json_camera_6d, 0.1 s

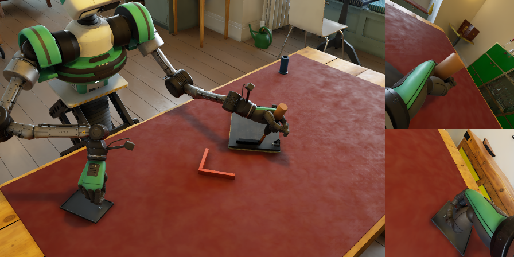R -292 232 1266, 0 81 58, -14 58 -80, 0, tips 17 41 106, 19 50 108, 6 45 64, -10 43 57, -22 41 52. L 329 13 1399, 50 75 -44, -83 26 -50, 0, tips 15 -49 121, 23 -43 123, 5 -46 123, -9 -33 64, -21 -36 65. Base. Camera 1720, 0 -82 -58
{"right": {"position": [-0.292, 0.232, 1.266], "rotation": [0.990, 0.083, -0.118, -0.144, 0.576, -0.804], "gripper": 0.000, "thumb": [0.017, 0.041, 0.106], "index": [0.019, 0.050, 0.108], "middle": [0.006, 0.045, 0.064], "ring": [-0.010, 0.043, 0.057], "little": [-0.022, 0.041, 0.052]}, "left": {"position": [0.329, 0.013, 1.399], "rotation": [0.259, -0.611, -0.748, -0.829, 0.257, -0.497], "gripper": 0.000, "thumb": [0.015, -0.049, 0.121], "index": [0.023, -0.043, 0.123], "middle": [0.005, -0.046, 0.123], "ring": [-0.009, -0.033, 0.064], "little": [-0.021, -0.036, 0.065]}, "base": [0.000, 0.000, 0.000]}

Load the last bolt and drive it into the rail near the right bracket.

{"right": {"position": [-0.292, 0.232, 1.267], "rotation": [0.990, 0.082, -0.118, -0.144, 0.577, -0.804], "gripper": 0.000, "thumb": [0.019, 0.056, 0.096], "index": [0.023, 0.037, 0.098], "middle": [0.006, 0.045, 0.065], "ring": [-0.010, 0.043, 0.057], "little": [-0.021, 0.041, 0.052]}, "left": {"position": [0.334, 0.018, 1.396], "rotation": [0.299, -0.568, -0.767, -0.825, 0.250, -0.507], "gripper": 0.000, "thumb": [0.009, -0.062, 0.114], "index": [0.018, -0.033, 0.118], "middle": [0.005, -0.034, 0.115], "ring": [-0.009, -0.037, 0.060], "little": [-0.021, -0.039, 0.059]}, "base": [0.000, 0.000, 0.000]}
